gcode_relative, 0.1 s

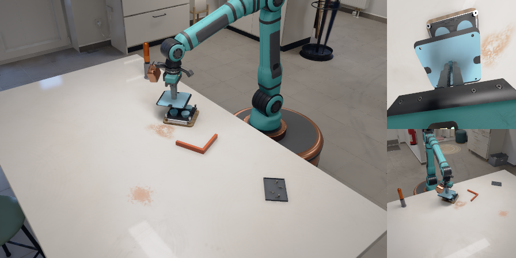R 638 178 859, 0 -1 -100, 49 87 -1, 7. Base. Camera 948 1628 1691, -22 -79 -57, -96 27 0

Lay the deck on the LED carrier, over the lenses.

G91 G1 X-4.3 Y8.4 Z-4.7 A0.0 B0.0 C0.0 S0.0
